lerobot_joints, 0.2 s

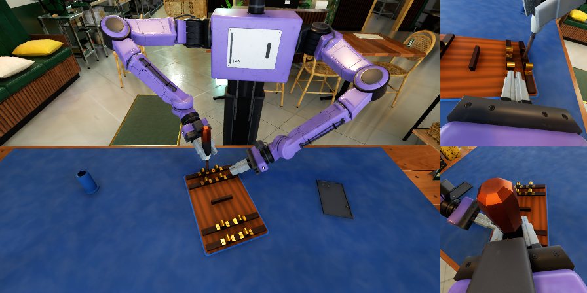R joints 108 62 36 129 -24 29 -83, 477 -133 128, 65 55 -53, 64 -77 0, 35. L joints 80 32 56 97 69 -11 8, 470 -39 39, 23 -85 -47, -97 -26 0, 4. Torso joints 756. Base. Camera 989 -58 634, -74 -5 -68, -9 100 2
{"right_j1.pos": 107.6, "right_j2.pos": 61.5, "right_j3.pos": 36.3, "right_j4.pos": 129.4, "right_j5.pos": -24.3, "right_j6.pos": 29.0, "right_j7.pos": -83.2, "right_grip.pos": 37, "left_j1.pos": 79.6, "left_j2.pos": 32.2, "left_j3.pos": 55.6, "left_j4.pos": 97.1, "left_j5.pos": 69.3, "left_j6.pos": -11.2, "left_j7.pos": 8.5, "left_grip.pos": 4, "t1.pos": 755.6, "forward.pos": 0.0, "left.pos": 0.0, "turn_left.pos": 0.0}

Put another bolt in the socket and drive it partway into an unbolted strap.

{"right_j1.pos": 107.9, "right_j2.pos": 62.1, "right_j3.pos": 36.0, "right_j4.pos": 129.3, "right_j5.pos": -24.4, "right_j6.pos": 28.4, "right_j7.pos": -83.2, "right_grip.pos": 28, "left_j1.pos": 79.6, "left_j2.pos": 32.2, "left_j3.pos": 55.6, "left_j4.pos": 97.1, "left_j5.pos": 69.3, "left_j6.pos": -11.1, "left_j7.pos": 8.4, "left_grip.pos": 7, "t1.pos": 755.6, "forward.pos": 0.0, "left.pos": 0.0, "turn_left.pos": 0.0}
